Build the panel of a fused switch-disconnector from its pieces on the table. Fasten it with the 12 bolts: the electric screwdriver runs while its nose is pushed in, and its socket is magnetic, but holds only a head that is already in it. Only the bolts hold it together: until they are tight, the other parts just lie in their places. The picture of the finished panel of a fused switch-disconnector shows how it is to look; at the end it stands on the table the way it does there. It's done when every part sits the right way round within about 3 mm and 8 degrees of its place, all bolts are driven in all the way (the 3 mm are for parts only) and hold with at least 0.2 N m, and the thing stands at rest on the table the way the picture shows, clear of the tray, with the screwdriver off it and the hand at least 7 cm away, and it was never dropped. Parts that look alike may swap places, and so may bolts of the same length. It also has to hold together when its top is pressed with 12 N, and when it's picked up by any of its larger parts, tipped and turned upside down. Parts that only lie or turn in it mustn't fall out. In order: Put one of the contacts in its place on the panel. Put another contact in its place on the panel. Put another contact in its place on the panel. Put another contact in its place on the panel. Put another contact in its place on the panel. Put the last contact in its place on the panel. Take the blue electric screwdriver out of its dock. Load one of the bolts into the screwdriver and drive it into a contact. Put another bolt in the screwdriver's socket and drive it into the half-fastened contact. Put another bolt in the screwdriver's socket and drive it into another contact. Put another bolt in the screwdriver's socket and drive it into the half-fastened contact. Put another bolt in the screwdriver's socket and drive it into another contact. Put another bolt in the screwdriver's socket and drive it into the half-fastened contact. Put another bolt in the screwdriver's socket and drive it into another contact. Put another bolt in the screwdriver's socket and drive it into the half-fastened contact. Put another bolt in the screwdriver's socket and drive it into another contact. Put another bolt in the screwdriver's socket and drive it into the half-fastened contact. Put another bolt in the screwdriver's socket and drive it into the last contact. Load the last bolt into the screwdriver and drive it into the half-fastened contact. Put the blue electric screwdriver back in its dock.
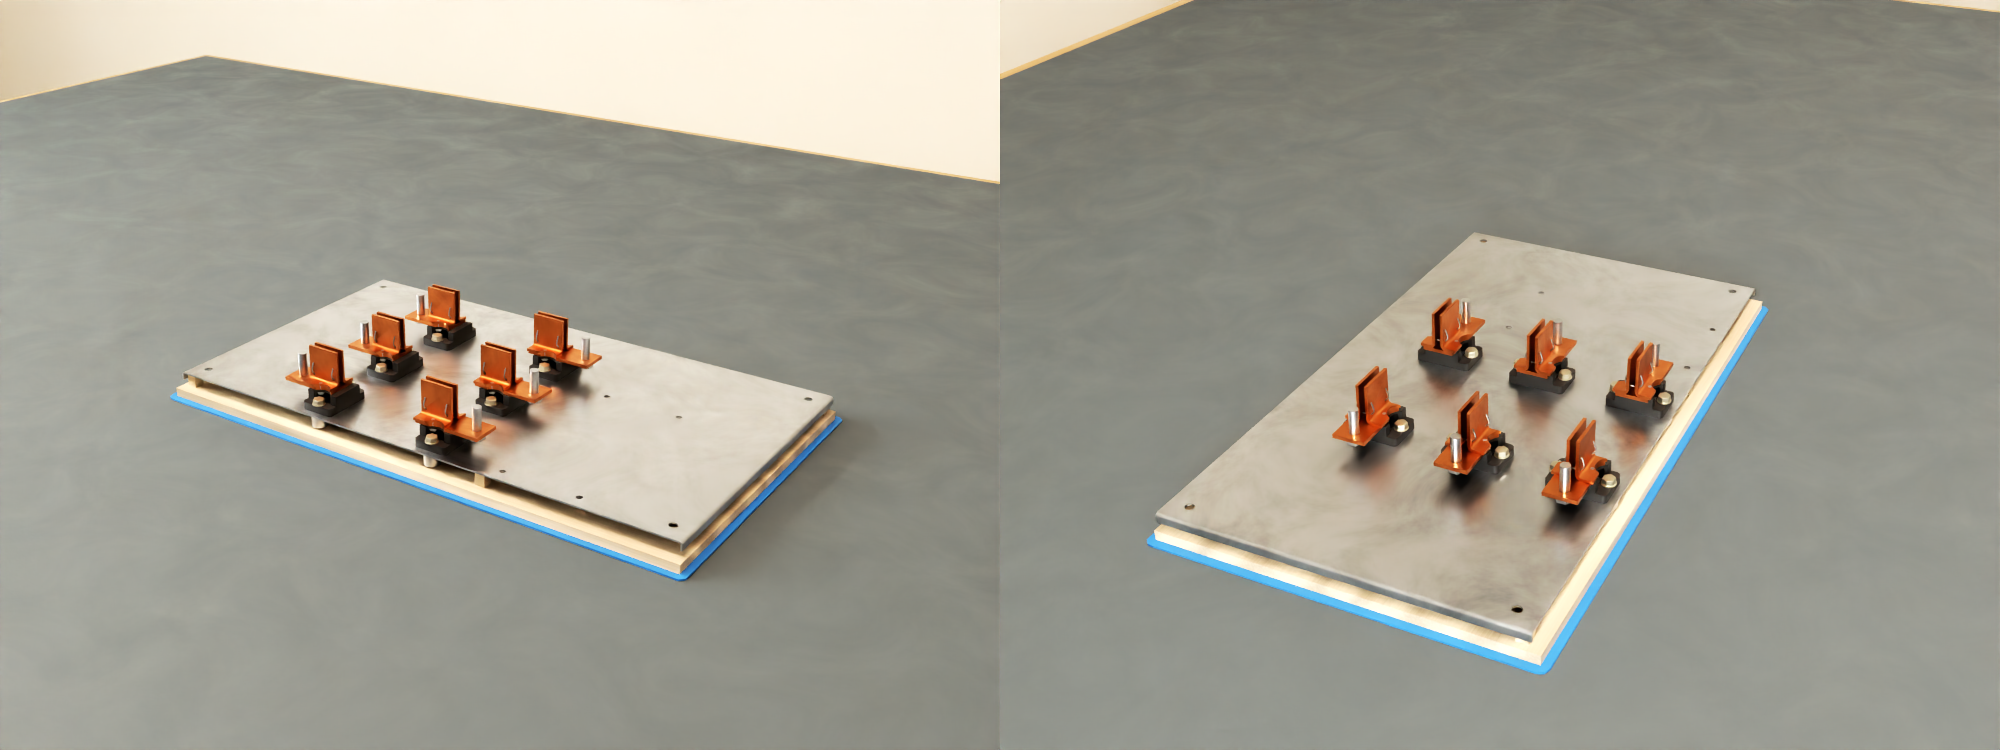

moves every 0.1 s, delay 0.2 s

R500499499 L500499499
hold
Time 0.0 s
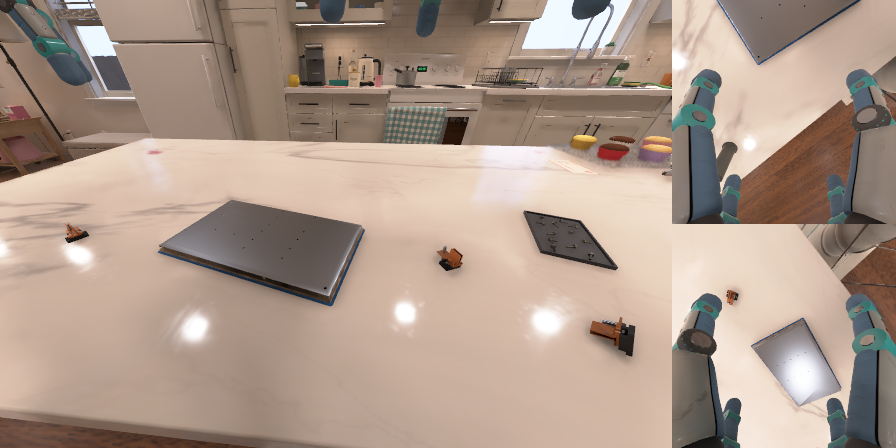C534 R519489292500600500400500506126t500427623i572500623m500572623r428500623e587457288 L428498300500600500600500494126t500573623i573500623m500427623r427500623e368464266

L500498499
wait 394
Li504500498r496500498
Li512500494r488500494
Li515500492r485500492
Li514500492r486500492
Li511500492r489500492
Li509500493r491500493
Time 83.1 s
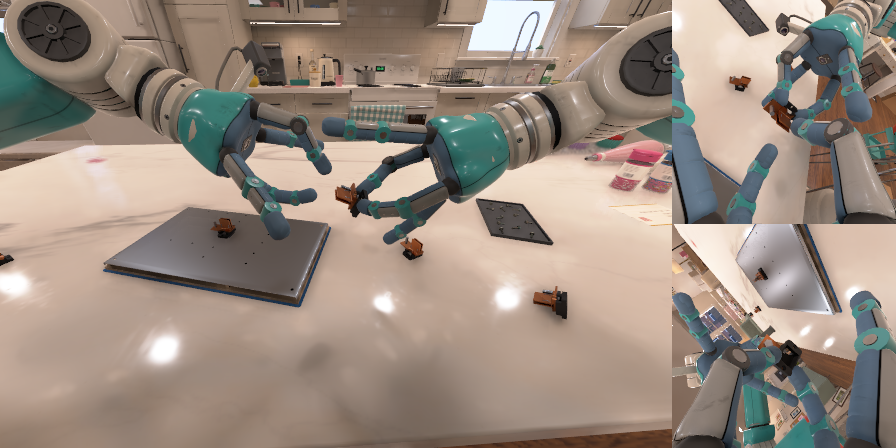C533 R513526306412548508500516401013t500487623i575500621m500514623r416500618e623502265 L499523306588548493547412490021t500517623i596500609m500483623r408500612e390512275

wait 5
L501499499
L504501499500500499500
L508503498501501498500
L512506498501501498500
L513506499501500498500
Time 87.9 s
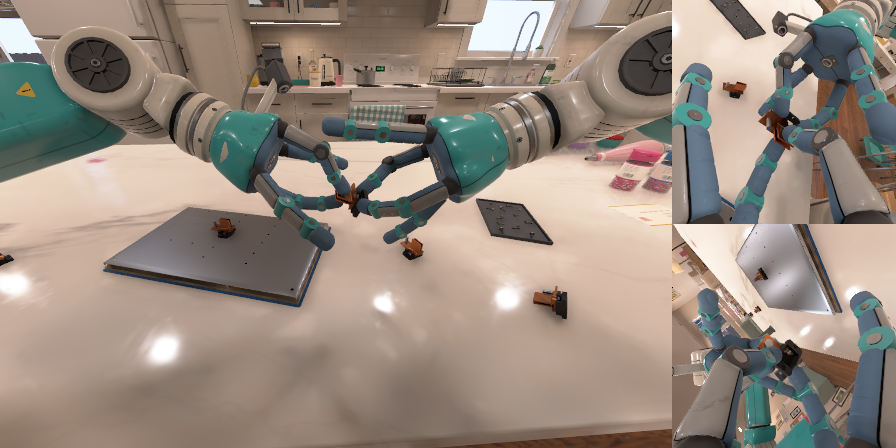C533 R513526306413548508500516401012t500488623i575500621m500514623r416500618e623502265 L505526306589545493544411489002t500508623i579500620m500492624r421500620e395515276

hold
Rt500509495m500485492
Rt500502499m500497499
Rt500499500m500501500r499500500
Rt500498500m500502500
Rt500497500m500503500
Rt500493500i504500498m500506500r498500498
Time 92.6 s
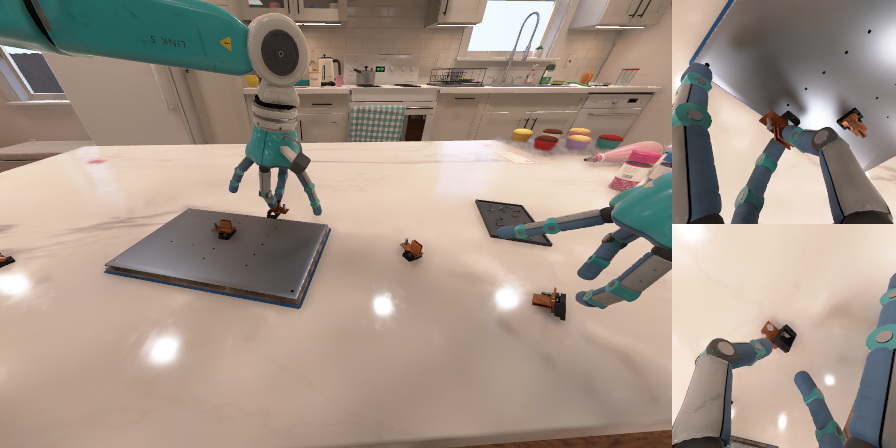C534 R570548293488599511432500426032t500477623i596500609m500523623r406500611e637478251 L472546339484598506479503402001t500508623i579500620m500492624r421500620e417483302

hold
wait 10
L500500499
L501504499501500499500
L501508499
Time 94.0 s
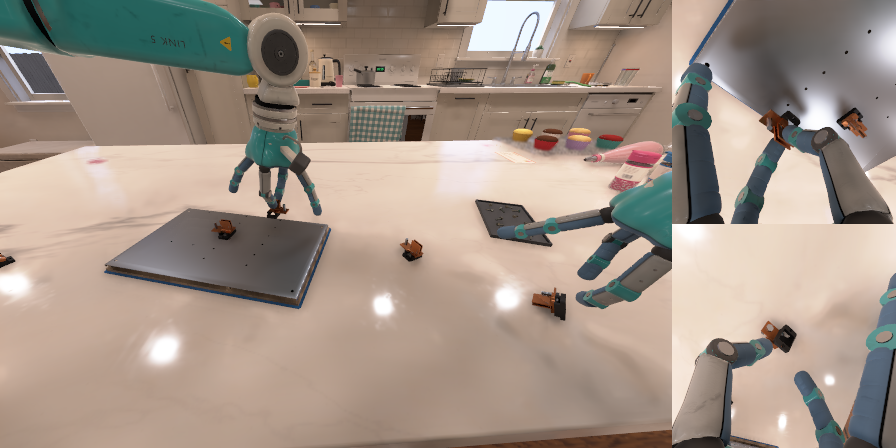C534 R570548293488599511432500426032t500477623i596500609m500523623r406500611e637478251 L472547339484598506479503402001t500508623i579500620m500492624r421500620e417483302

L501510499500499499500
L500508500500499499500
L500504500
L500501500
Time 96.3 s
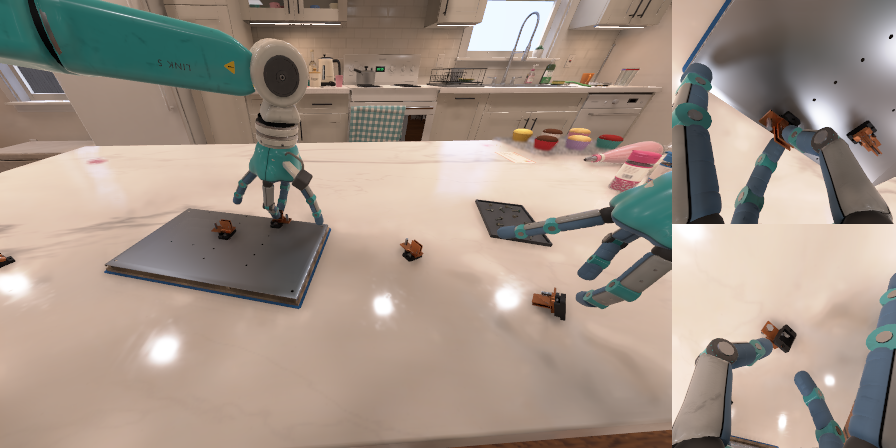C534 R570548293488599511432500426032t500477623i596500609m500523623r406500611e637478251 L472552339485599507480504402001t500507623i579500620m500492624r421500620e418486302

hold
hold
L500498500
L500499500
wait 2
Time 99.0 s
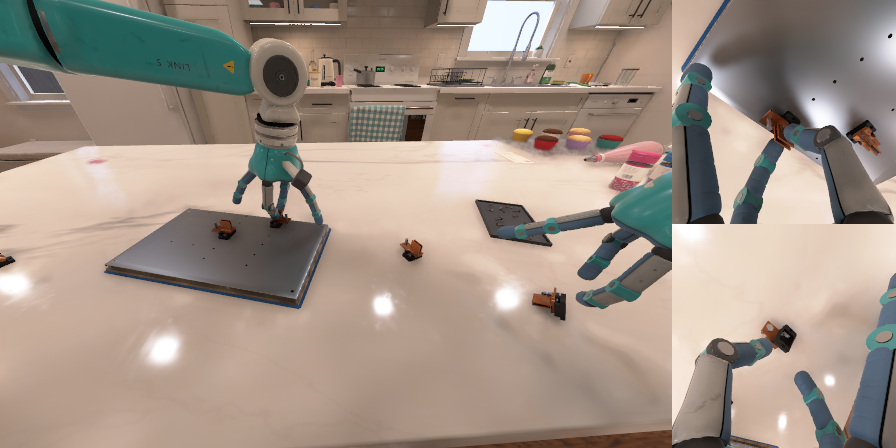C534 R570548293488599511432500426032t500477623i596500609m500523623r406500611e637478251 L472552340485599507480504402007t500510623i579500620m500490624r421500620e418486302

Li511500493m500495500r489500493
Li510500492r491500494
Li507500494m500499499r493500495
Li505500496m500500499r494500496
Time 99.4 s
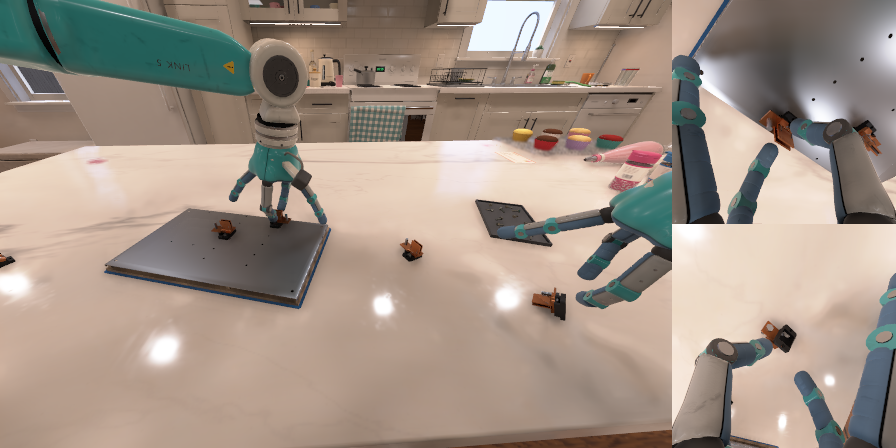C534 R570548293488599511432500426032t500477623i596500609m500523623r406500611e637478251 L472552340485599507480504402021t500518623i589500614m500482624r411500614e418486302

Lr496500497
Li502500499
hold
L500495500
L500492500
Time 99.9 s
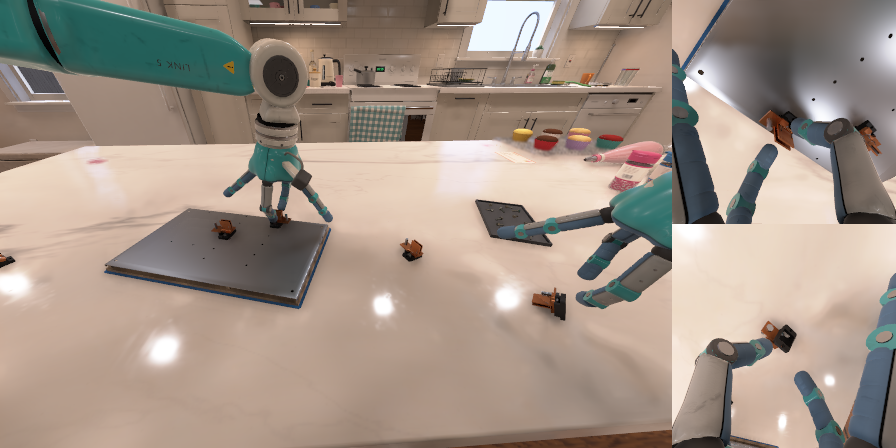C534 R570548293488599511432500426032t500477623i596500609m500523623r406500611e637478251 L472552340485599507480504402022t500518623i596500608m500483623r404500609e418486302

L500486499
L500481499
L499476499
L500475499
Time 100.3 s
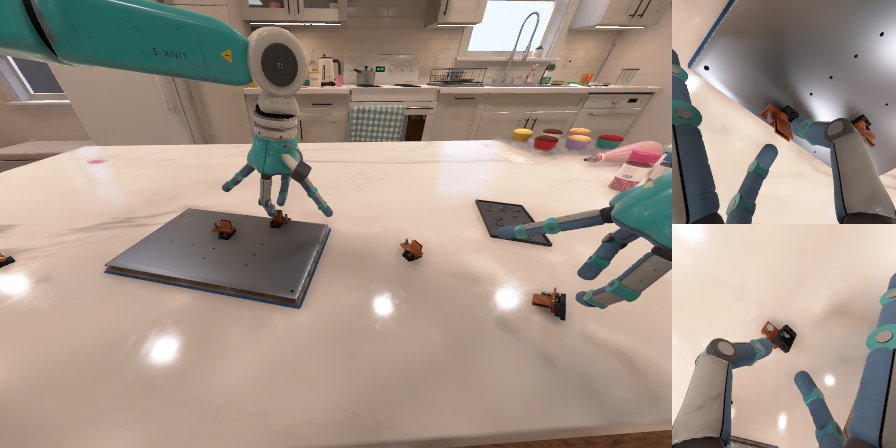C534 R570548293488599511432500426032t500477623i596500609m500523623r406500611e637478251 L472546340485599507480504402022t500518623i596500609m500483623r404500609e417483302

L500478500
L500485499
L500491499
hold
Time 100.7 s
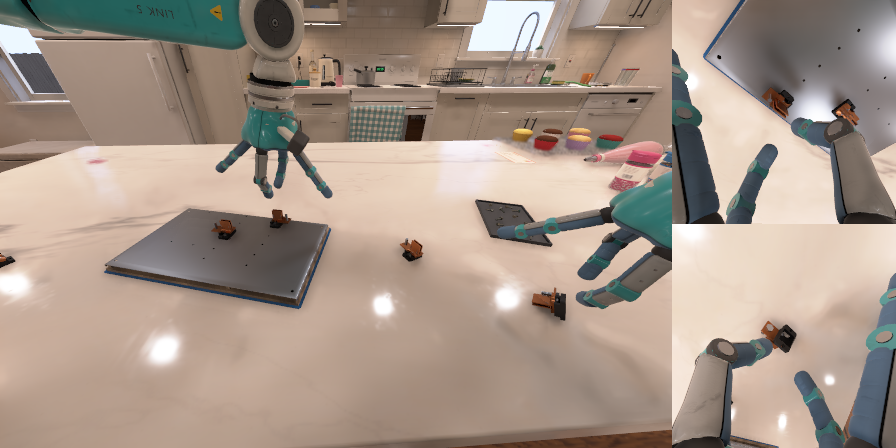C534 R570548293488599511432500426032t500477623i596500609m500523623r406500611e637478251 L472539340485599507480504402022t500518623i596500609m500483623r404500609e416479303

hold
hold
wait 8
R500503500
R499508501
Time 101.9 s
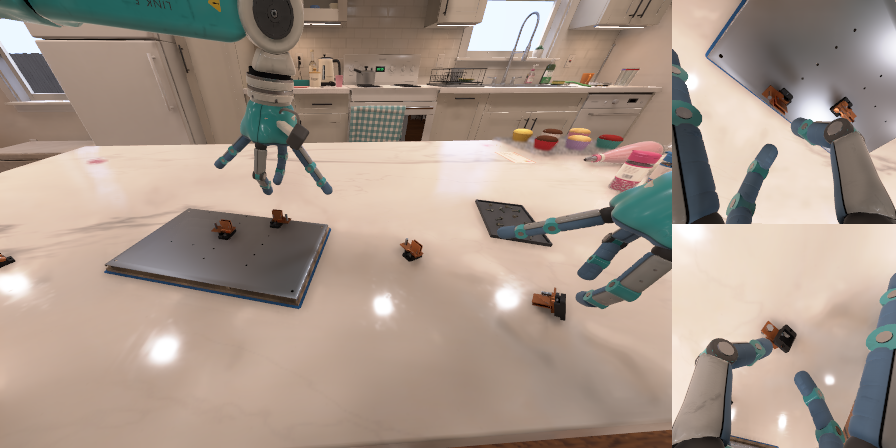C534 R570548293488599511432500426032t500477623i596500609m500523623r406500611e637478251 L472538340485599507480504402022t500518623i596500609m500483623r404500609e416478303

R498513502
R498515502
R498512501500499500500
R499507500
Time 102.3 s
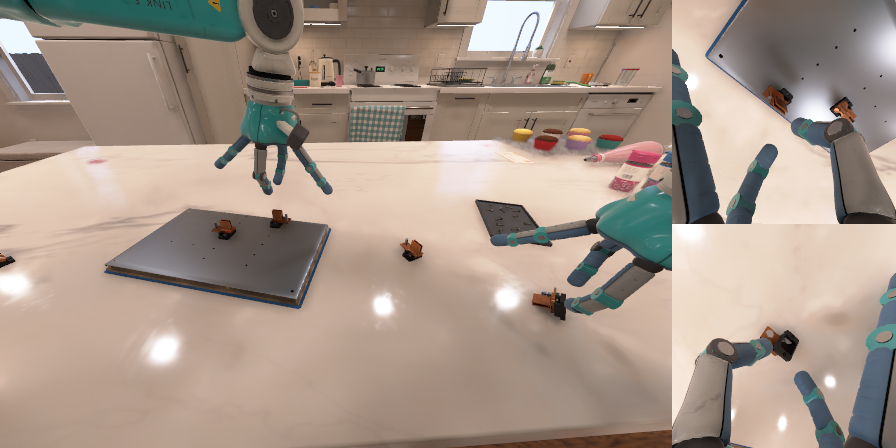C534 R570553294488599510432500426032t500477623i596500609m500523623r406500611e636482252 L472538340485599507480504402022t500518623i596500609m500483623r404500609e416478303

R499502499
R500500499
R500499500
R500499500
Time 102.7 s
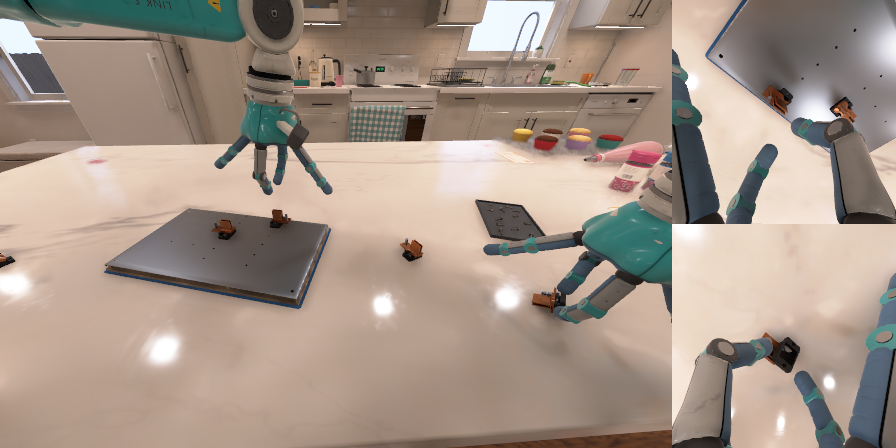C534 R569556295488599510433500426032t500477623i596500609m500523623r406500611e635484252 L472538340485599507480504402022t500518623i596500609m500483623r404500609e416478303

hold
Rt500505500m500494500r498500498
hold
Rt500505500m500494500
Rt500505500m500494500
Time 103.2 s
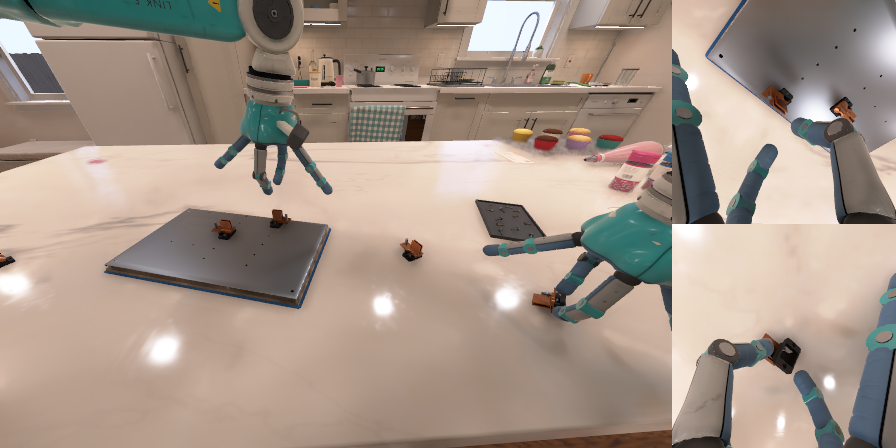C534 R569556295488599510433500426025t500481623i596500609m500519624r406500611e635484252 L472538340485599507480504402022t500518623i596500609m500483623r404500609e416478303

Rt500505500m500494500
Rt500505500m500494500
Rt500501500m500497499
Rt500504497i499500501m500492495r498500498
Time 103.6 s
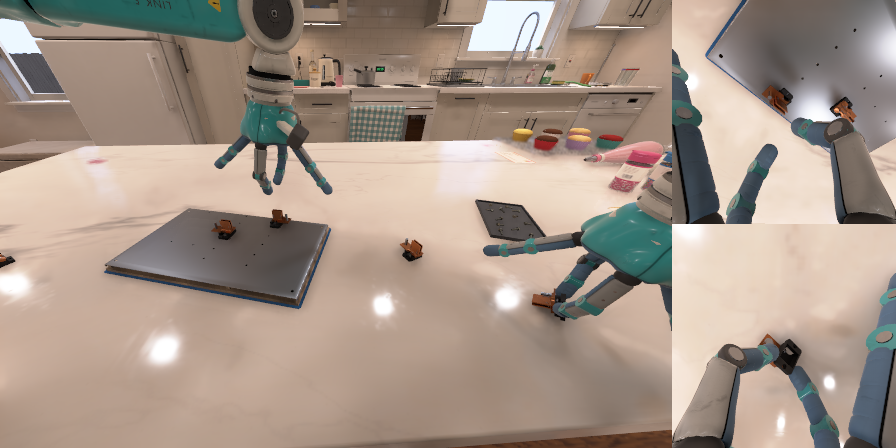C534 R569556295488599510433500426016t500485624i596500609m500515625r407500611e635484252 L472538340485599507480504402022t500518623i596500609m500483623r404500609e416478303

Rt500506497i496500503m500489494r501500501
Rt500507496i494500505m500491495r503500503
Ri495500504m500491496r504500503
Rt500507497i495500504r504500503
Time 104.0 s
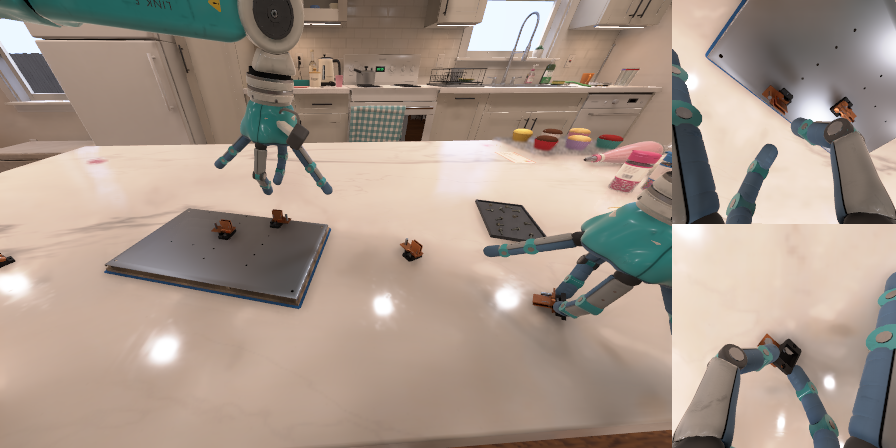C534 R569556295488599510433500426014t500485623i592500612m500513623r409500613e635484252 L472538340485599507480504402022t500518623i596500609m500483623r404500609e416478303

Ri495500504r503500502
Ri495500504r504500503
Ri497500502
Ri499500500
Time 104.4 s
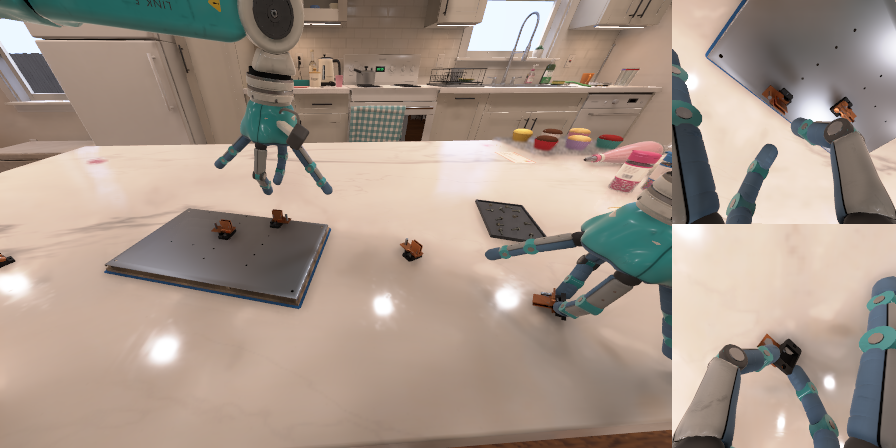C534 R569556295488599510433500426014t500486623i587500616m500514623r413500616e635484252 L472538340485599507480504402022t500518623i596500609m500483623r404500609e416478303

Rr500500499
Rr499500499
Rr499500499
Rr504500502
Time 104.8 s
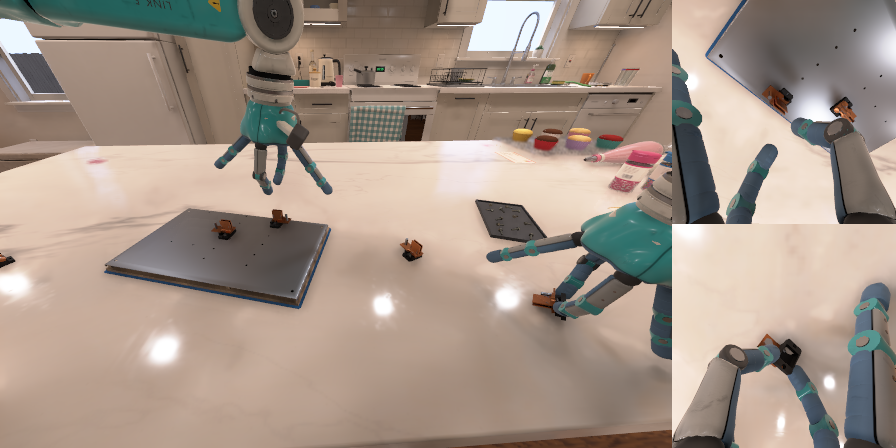C534 R569556295488599510433500426014t500486623i583500619m500514623r415500617e635484252 L472538340485599507480504402022t500518623i596500609m500483623r404500609e416478303

hold
hold
Rr504500502
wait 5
Rt500508496m500488494 L500498499500499499500
R500495499t500513493i505500497m500481490r499500500 L500496496500496496500
R500490499t500516491i504500497m500477486r501500501 L500493493500491493500
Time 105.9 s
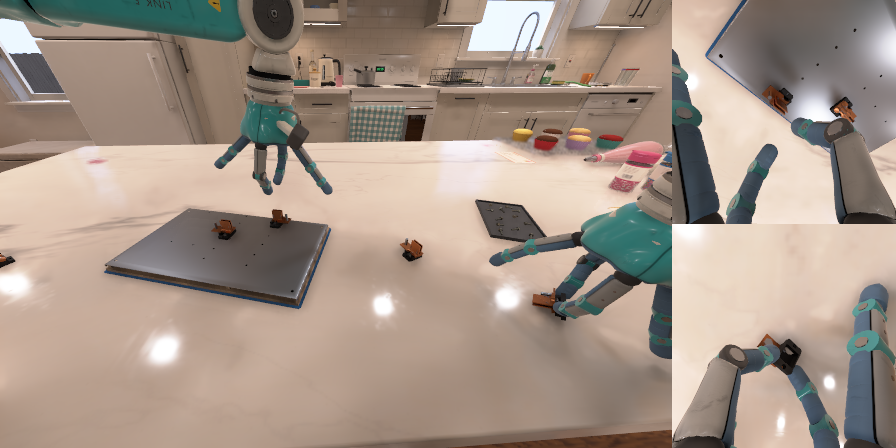C534 R569556295488599510433500426014t500486623i582500619m500514623r421500620e635484252 L472538340486599507480504402022t500518623i596500609m500483623r404500609e416478303

R499483499t500516491i503500498r502500501 L500490488500484487500
R497477500501499501500i501500499 L501487483499478482500
R490474501501496504500r502500501 L501485480496472478500e464513487
R481474503501492508500r502500501 L502483478493469475500
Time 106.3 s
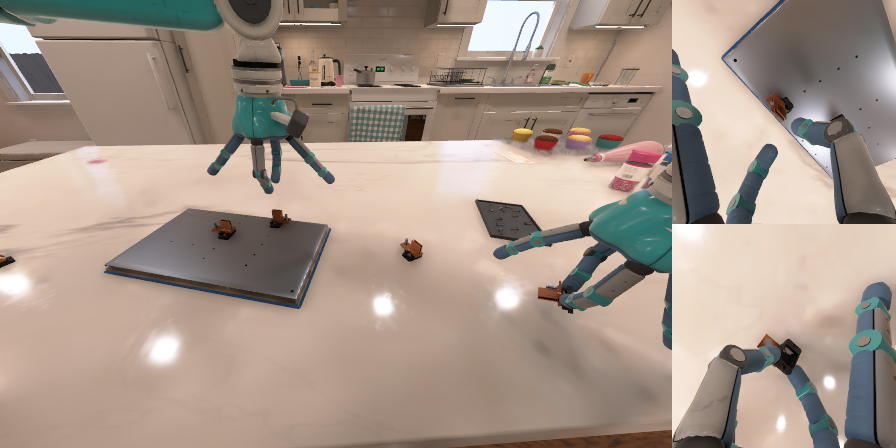C534 R569550295488599511433500425013t500486623i583500619m500513623r422500621e636481252 L473535335502600505503505400022t500518623i596500609m500483623r404500609e407480300

R471479505502489512500 L502484478490469475500
R464483506504486515500i503500498 L502484479488470476500
R461487506506485517500r501500500 L502485479484471477500
R459487507507484518500 L502485478482472476500
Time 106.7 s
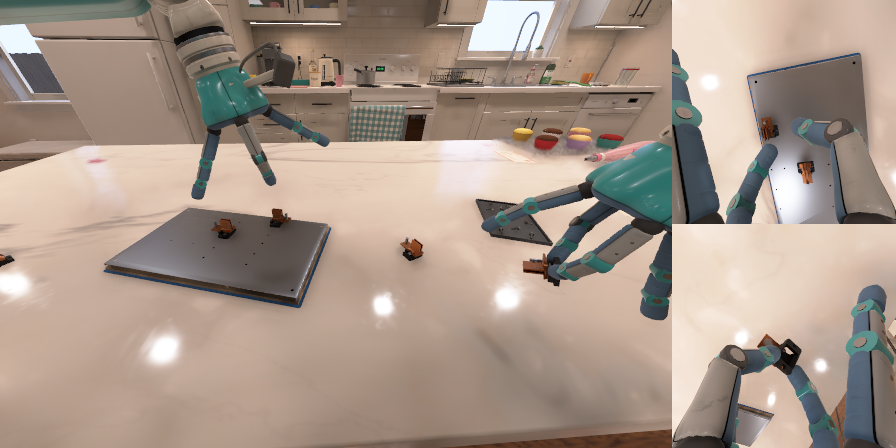C534 R557541298470595511447493416013t500486623i581500620m500513623r424500622e635480256 L475529326537593501545483413022t500518623i596500609m500483623r404500609e391486293

R458487508507484518500 L502485478480473476500
R458487508508485517500 L502485478478476478500
R459487507509486517500 L504485478475478478500
R458487507511487518500 L505486478473479478500
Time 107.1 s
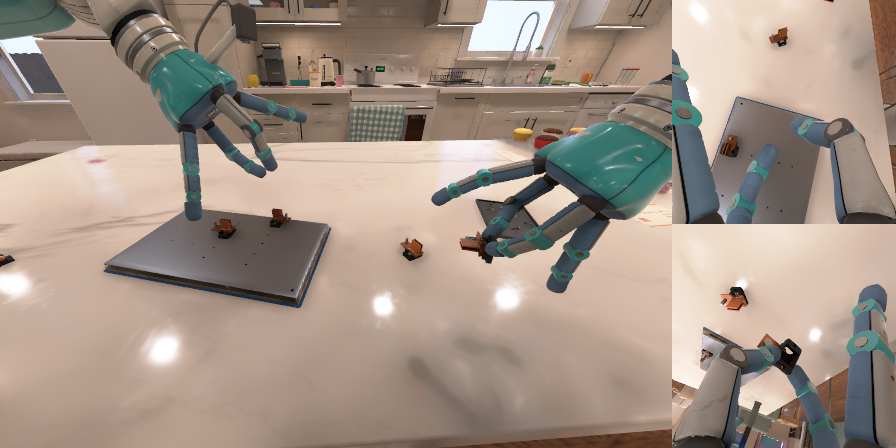C534 R539536301445583510470491405013t500486623i582500620m500513623r425500622e631486260 L476522317566575496562443446022t500518623i596500609m500482623r404500609e380493283

R456487508512487519500 L507490481476483481500
R455487508512487519500e481523511 L511495485481489486500
R460488508512489517500 L519502490488494491500
R467490506511491515500 L524508494494497495500
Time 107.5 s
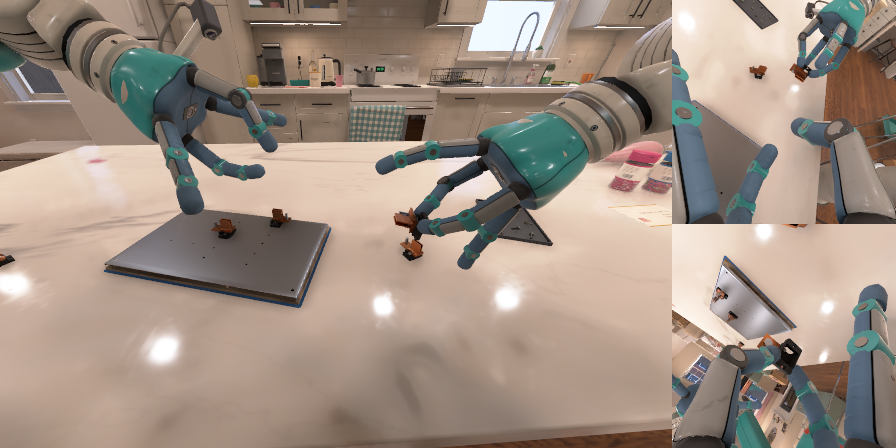C534 R517530305421560508493504400013t500486623i582500619m500513623r425500622e624495265 L481518309586550493549414489022t500518623i596500609m500482623r404500609e375501274

R477493504508494511500 L524511496
R486494502505497507500 L522510497
R493496501 L516507497500500500500
R498498500501500501500 L511504498
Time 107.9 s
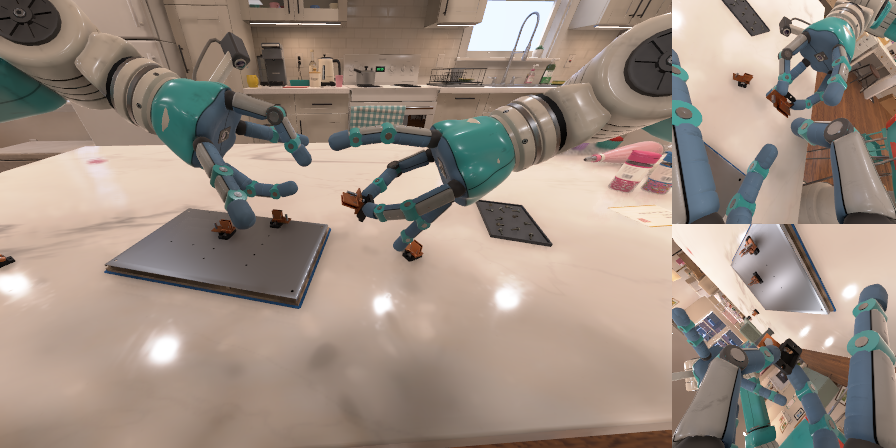C534 R508528306413548507499513401013t500486623i582500619m500513623r425500622e618503265 L490523307588548493547412492022t500518623i596500609m500482623r404500609e381507276

hold
R500498498 L501499499
hold
R500498499
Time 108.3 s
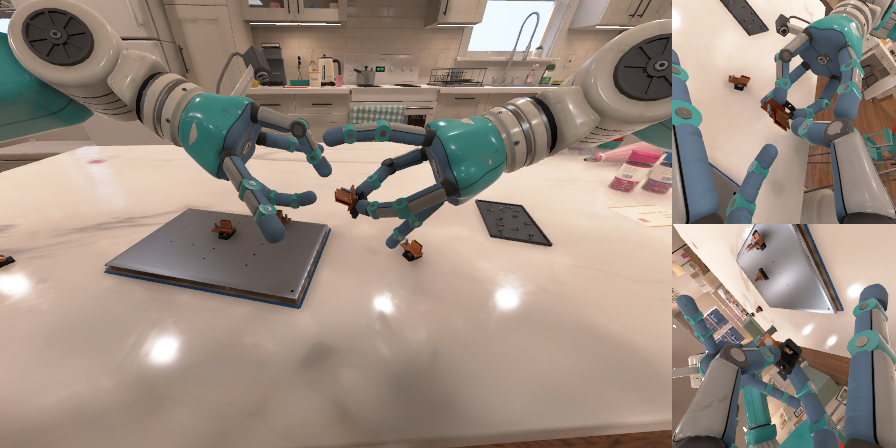C534 R508527306412547508499514401013t500486623i582500619m500513623r425500622e617504265 L493524306588547493547412492022t500518623i596500609m500482623r404500609e383508277

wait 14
L501499499
L504501500501500499500
L508503500501501498500
Rm500478487 L512505499501501497500
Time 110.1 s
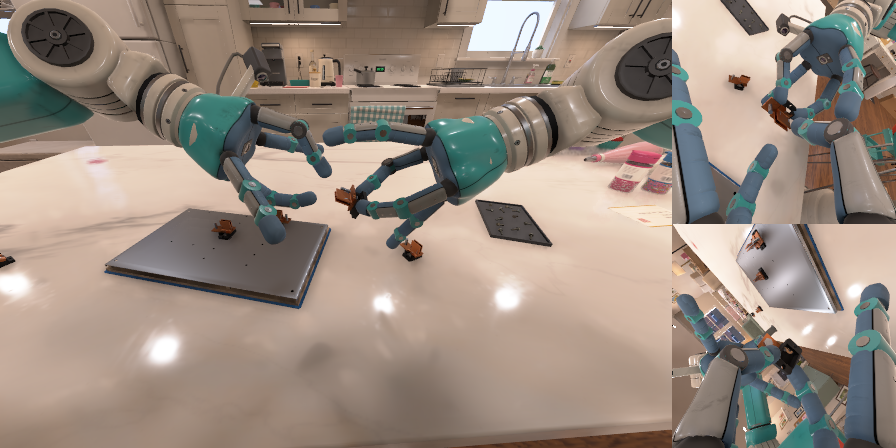C534 R508527306412547508499514401013t500486623i583500619m500513623r425500622e617503265 L494524306588547493547412492022t500518623i596500609m500482623r404500609e383508277

L514505499
L510504499501500499500
L505501499
hold
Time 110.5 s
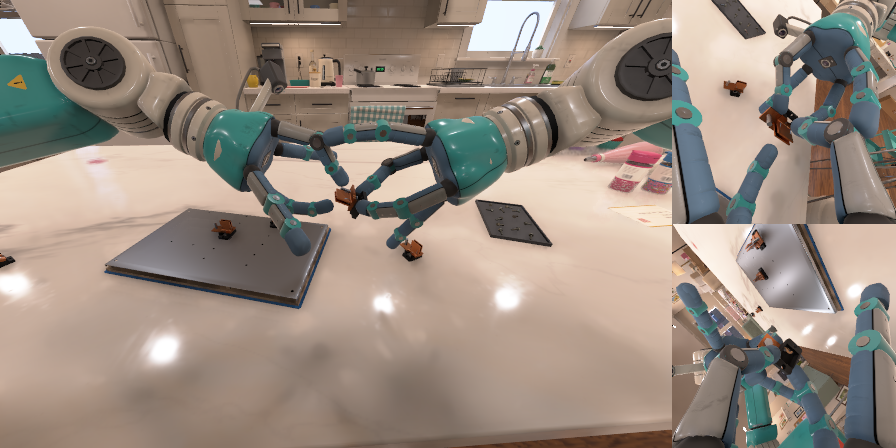C534 R508527306412547508499514401013t500486623i583500619m500513623r425500622e617503265 L499527306589545493544411490022t500518623i596500609m500482623r404500609e387512277

L501498499
L501499499
Rt500516490 L501499499
hold
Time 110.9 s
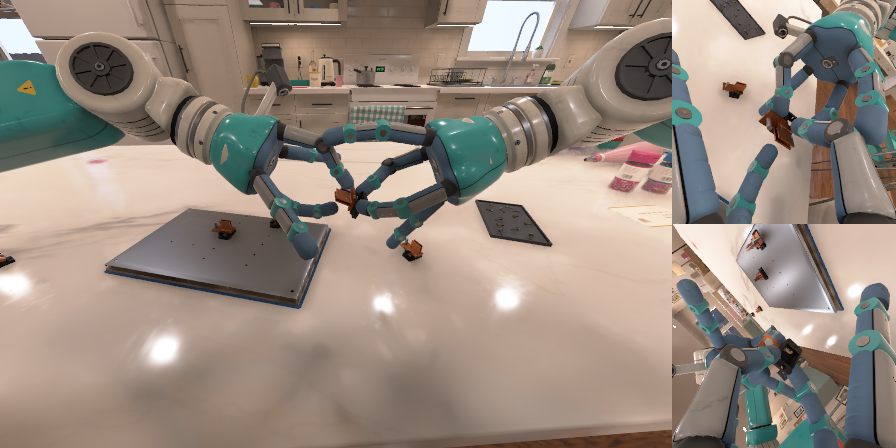C534 R508527306412547508499514401013t500486623i583500619m500513623r424500622e617504265 L499528306589545493544411490022t500518623i596500609m500482623r404500609e388512278

Lt500496500m500503500
Rm500477486 Lt500494500m500505500
hold
Rt500515492 Lt500494500m500505500
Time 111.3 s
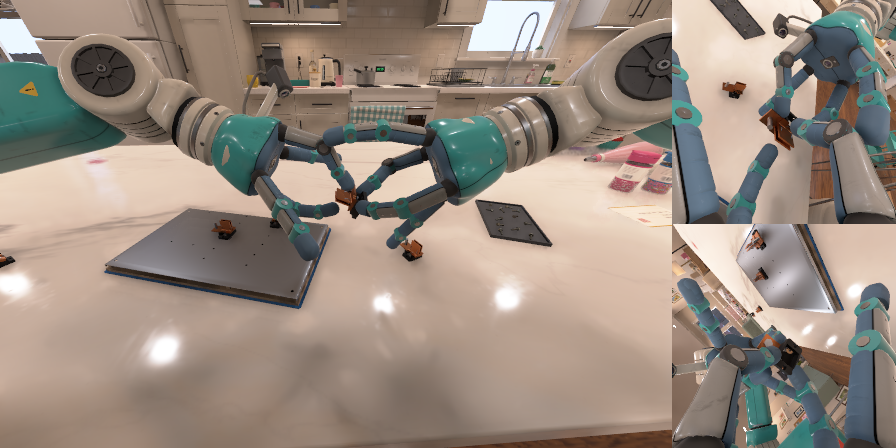C534 R508527306412547508499514401013t500487622i583500619m500514624r424500622e617504265 L499528306589545493544411490017t500515623i596500609m500484623r404500609e388512278

L500498500t500494500m500505500
Lt500494500m500505500
Rt500515491 Lt500494500m500505500
Lt500499499m500502499
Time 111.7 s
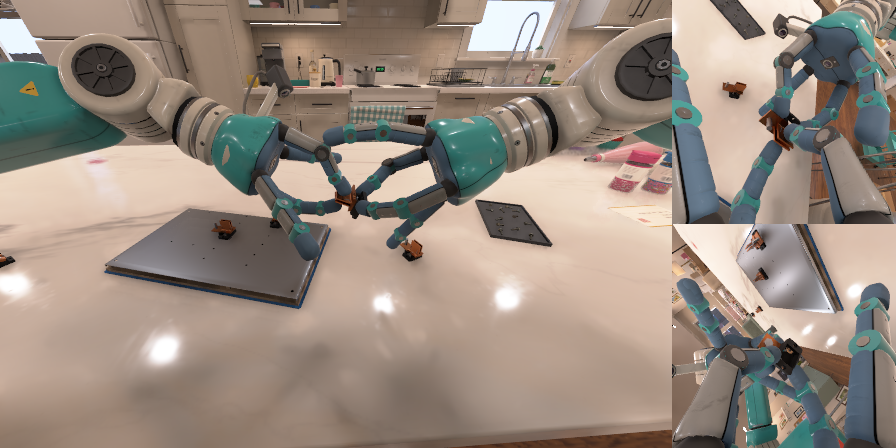C534 R508527306412547508499514401013t500487623i583500619m500513623r424500622e617504265 L499528306589545493544411490005t500508624i596500609m500490623r404500609e388512278

Lt500496497i499500500m500507496
Lt500494496i497500503m500510494r503500503
Li495500504r506500505
Li495500504r506500505
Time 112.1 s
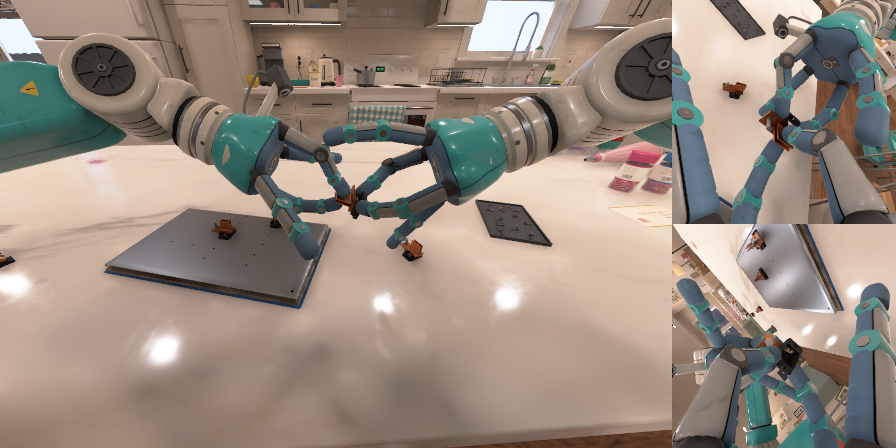C534 R508527306412547508499514401013t500487623i583500619m500513624r424500622e617503265 L500528306589545493544411490002t500507623i594500611m500491623r405500609e388512278

Li495500503m500508496r506500504
Li495500504r505500503
Li495500504r505500503
Li495500503r506500504
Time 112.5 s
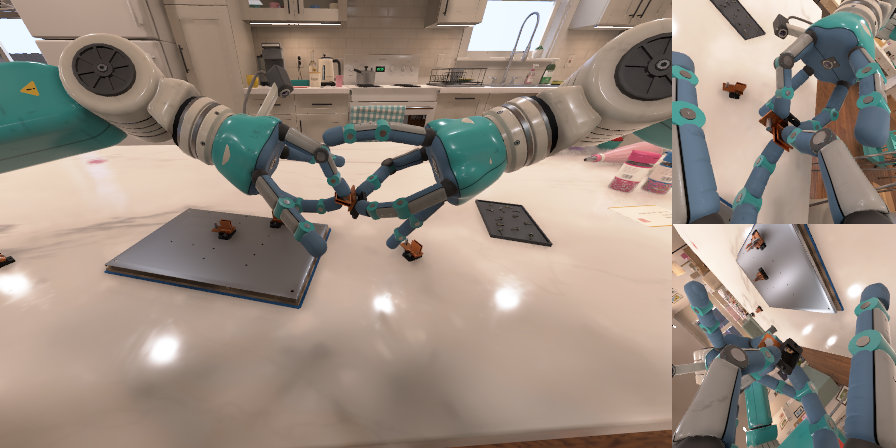C534 R508527306412547508499514401013t500487623i583500619m500513624r424500622e617504265 L500528306589545493544411490002t500507623i588500615m500491623r412500615e388512278

Li499500501r506500503
Lr505500503
Li499500500r504500502
Li501500499
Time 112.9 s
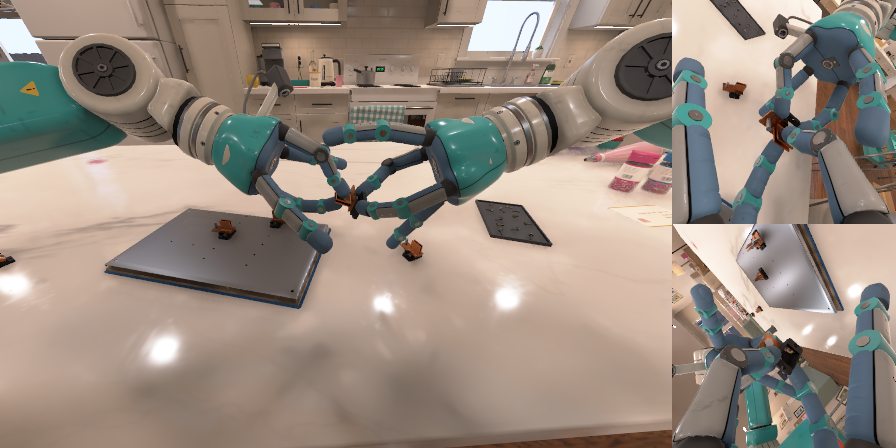C534 R508527306412547508499514401013t500487623i583500619m500513624r424500622e617504265 L500528306589545493544411490002t500507623i586500617m500491623r419500619e388512278

hold
hold
hold
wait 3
Rt500509496i501500499m500486493
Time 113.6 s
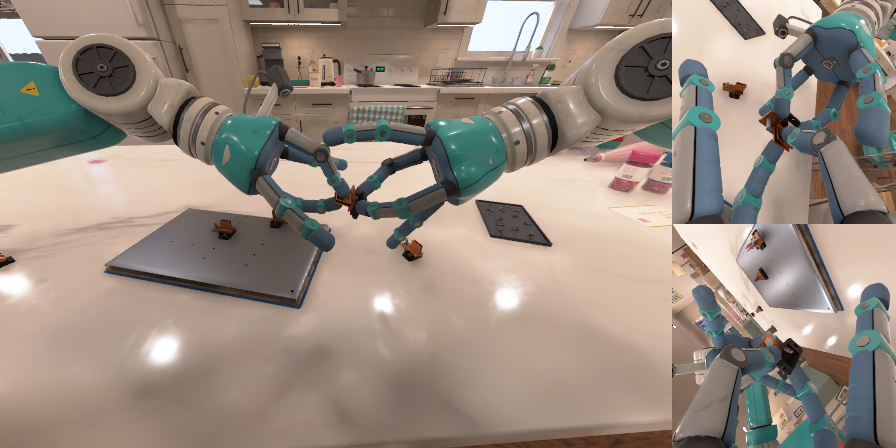C534 R508527306412547508499514401013t500487623i583500619m500513624r424500622e617504265 L500528306589545493544411490002t500507623i583500619m500491623r421500620e388512278

Rt500501500i501500500m500499500
Rt500499500m500501500
Rt500498499i501500499m500502499
Rt500497499m500503499
Rt500493499i503500498m500508499r495500498
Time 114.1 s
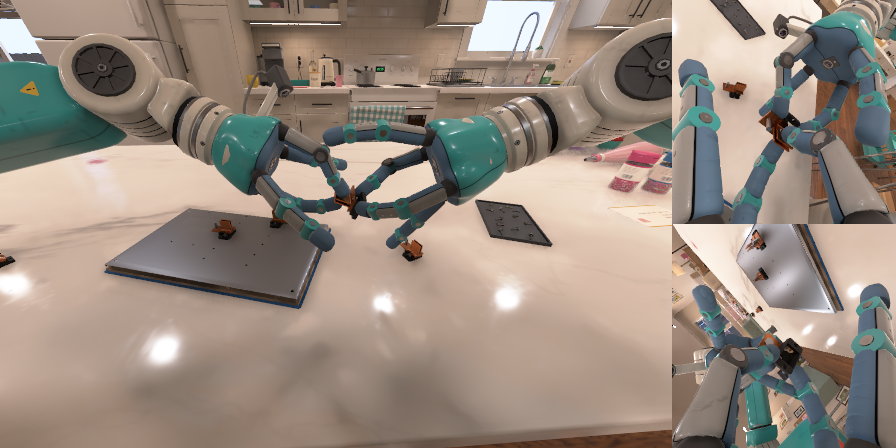C534 R508527306412547508499514401017t500485623i583500619m500516624r424500622e617503265 L499528306589545493544411490002t500507623i583500619m500491623r421500620e388512278

Rt500493500i508500494r489500494
Rt500495501i510500493m500505500r488500493
Ri510500493r489500493
Rr490500493
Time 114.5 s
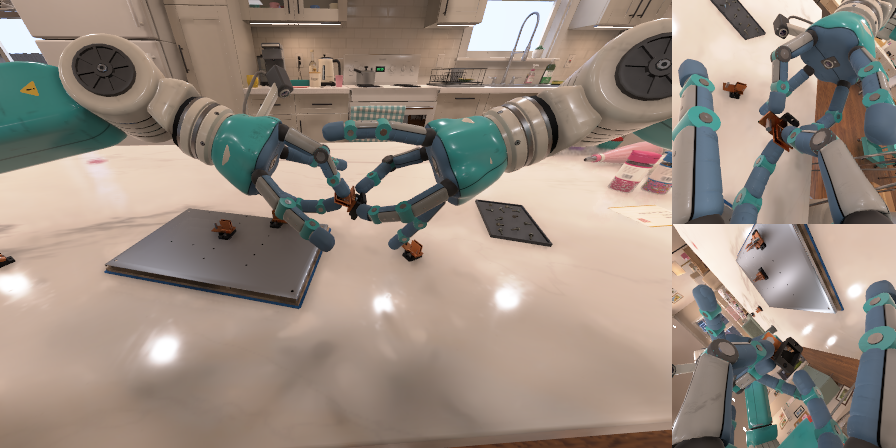C534 R508527306412547508499514401031t500478623i589500615m500522623r416500617e617503265 L499528306589545493544411490002t500507623i583500619m500491623r421500620e388512278

Ri503500497r492500494
R501498499i503500497r494500495
R505496499
R513491498
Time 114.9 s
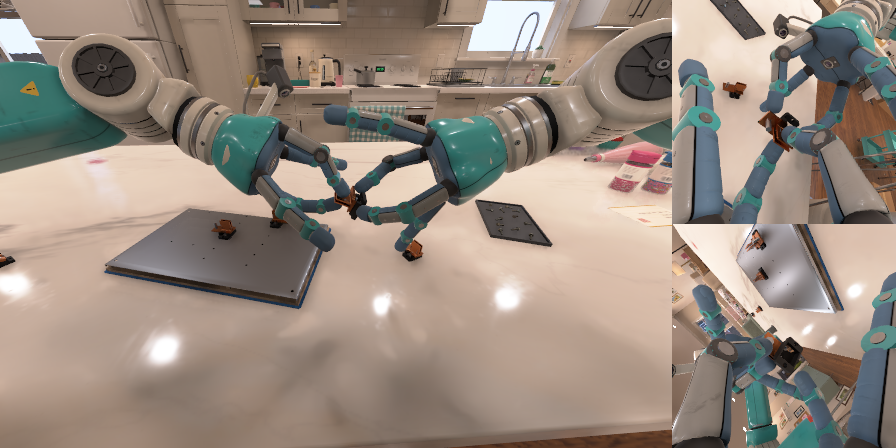C534 R508527306412547508499514401032t500477623i593500611m500523623r405500610e617503265 L499528306589545493544411490002t500507623i583500619m500491623r421500620e388512278

R519488497 L500498499501500500500
R523486496 L499498500502501501500
R521487497 L496500502505503504500
R515490498 L492501505512506508500
